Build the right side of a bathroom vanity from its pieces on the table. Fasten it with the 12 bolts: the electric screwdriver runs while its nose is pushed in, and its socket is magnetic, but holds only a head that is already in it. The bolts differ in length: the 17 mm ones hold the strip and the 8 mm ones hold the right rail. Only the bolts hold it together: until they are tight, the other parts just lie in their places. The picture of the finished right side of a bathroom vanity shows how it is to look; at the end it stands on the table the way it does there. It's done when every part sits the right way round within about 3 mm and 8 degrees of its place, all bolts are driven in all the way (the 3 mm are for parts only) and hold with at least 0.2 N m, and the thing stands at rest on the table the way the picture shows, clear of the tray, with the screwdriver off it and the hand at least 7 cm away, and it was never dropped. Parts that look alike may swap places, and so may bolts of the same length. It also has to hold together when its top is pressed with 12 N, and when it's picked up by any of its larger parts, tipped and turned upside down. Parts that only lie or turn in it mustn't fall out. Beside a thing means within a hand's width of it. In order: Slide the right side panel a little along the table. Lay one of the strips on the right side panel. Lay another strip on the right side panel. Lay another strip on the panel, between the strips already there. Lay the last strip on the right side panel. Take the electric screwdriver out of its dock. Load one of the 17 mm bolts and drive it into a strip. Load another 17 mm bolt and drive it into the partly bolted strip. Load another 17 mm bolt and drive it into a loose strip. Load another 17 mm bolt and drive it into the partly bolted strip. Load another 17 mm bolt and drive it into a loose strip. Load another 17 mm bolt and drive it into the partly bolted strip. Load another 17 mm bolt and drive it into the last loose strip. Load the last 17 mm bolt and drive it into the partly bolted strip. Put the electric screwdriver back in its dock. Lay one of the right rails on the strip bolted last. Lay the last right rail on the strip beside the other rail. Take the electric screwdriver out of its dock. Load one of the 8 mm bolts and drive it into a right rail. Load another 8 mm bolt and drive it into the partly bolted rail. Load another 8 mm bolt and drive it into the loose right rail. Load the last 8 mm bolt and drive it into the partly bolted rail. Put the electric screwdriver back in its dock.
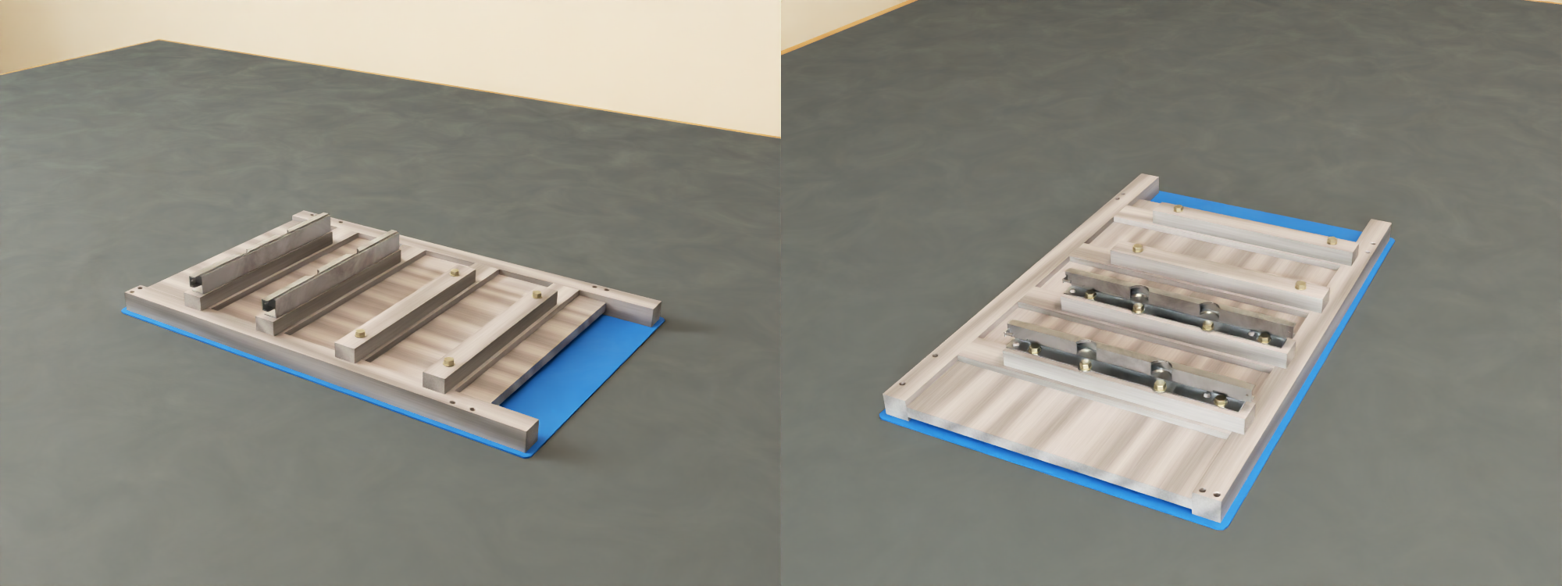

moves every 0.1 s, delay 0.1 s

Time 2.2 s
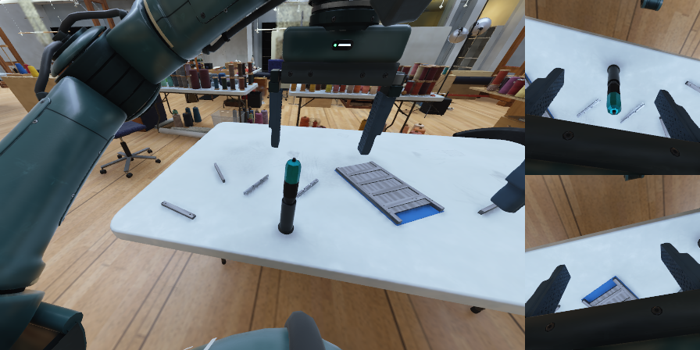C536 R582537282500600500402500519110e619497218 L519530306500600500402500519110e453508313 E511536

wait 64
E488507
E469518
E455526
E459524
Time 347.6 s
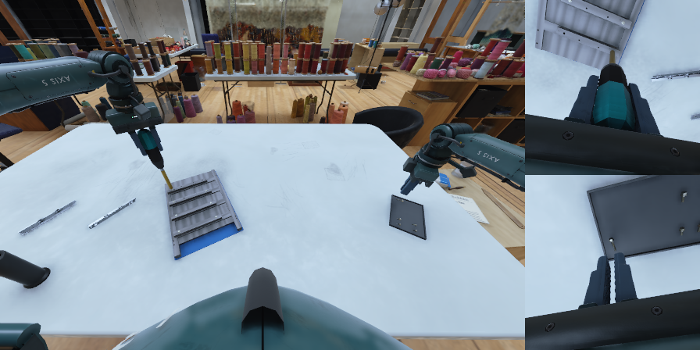C542 R622613352500600502449501414007e621549276 L418576361500600499417499444033e392521291 E500542

L500500498
L500500498
hold
hold
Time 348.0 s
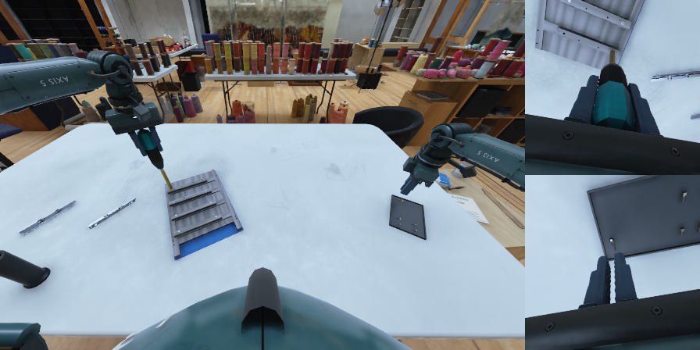C542 R622613352500600502449501414007e621549276 L418576360500600500417500444033e391521290 E500542

hold
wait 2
L500500499
L500500498
L500500497
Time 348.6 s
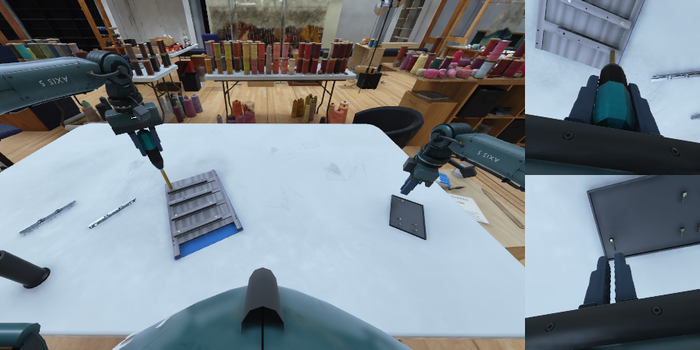C542 R622613352500600502449501414007e621549276 L418576360500600500417500444033e391521290 E500542

hold
L500500500
L500500502
L500500502
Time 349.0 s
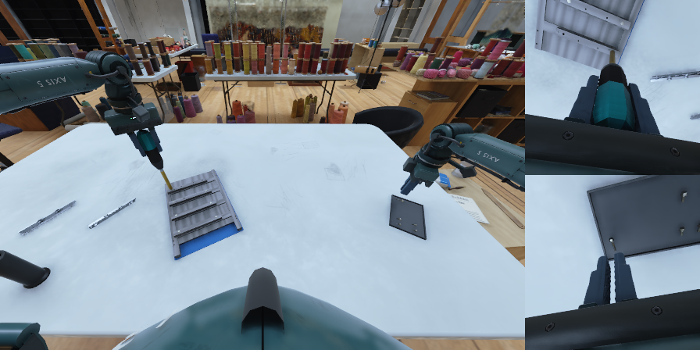C542 R622613352500600502449501414007e621549276 L418576360500600500417500444033e390521289 E500542

hold
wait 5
L500502500
L500504500
L500505500
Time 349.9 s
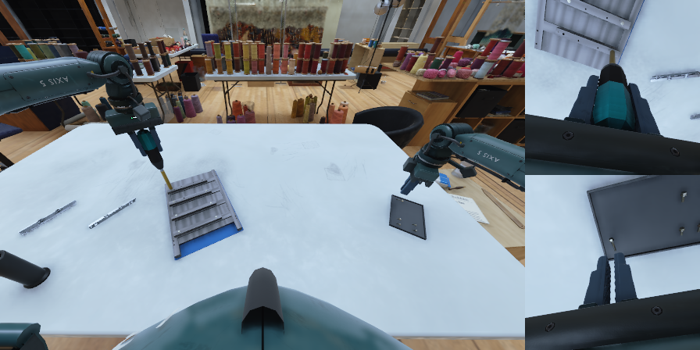C542 R622613352500600502449501414007e621549276 L418576360500600500417500444033e391521290 E500542

L500506501
hold
hold
hold
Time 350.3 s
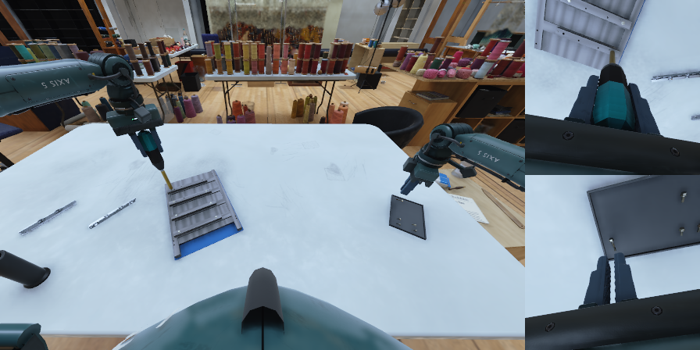C542 R622613352500600502449501414007e621549276 L418577360500600500417500444033e391522290 E500542

hold
hold
L500505500
hold
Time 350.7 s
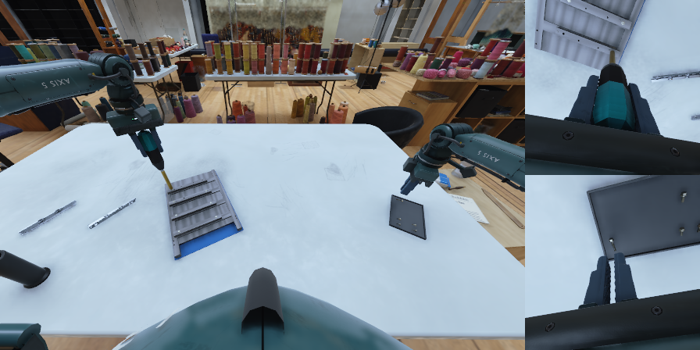C542 R622613352500600502449501414007e621549276 L418577360500600500417500444033e391522290 E500542

hold
hold
hold
hold
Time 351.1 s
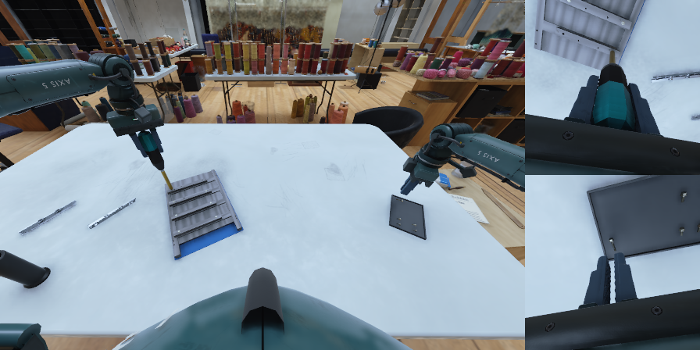C542 R622613352500600502449501414007e621549276 L418577360500600500417500444033e391522290 E500542

hold
hold
R499503500500499500500
R498507499500498500500
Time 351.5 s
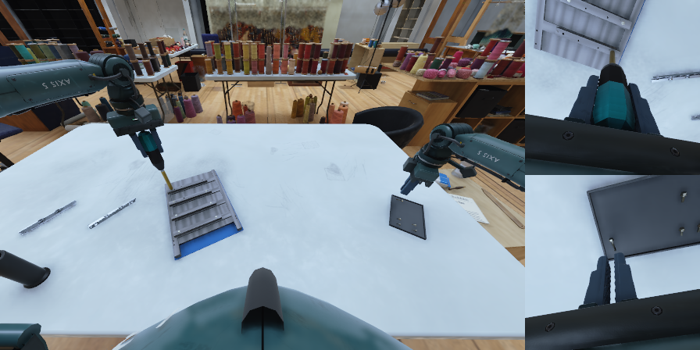C542 R622613352500600502449501414007e621549276 L418577360500600500417500444033e391522290 E500542

R497512499500497500500 L500505500
R497516499500497500500
R497517500
R499514500
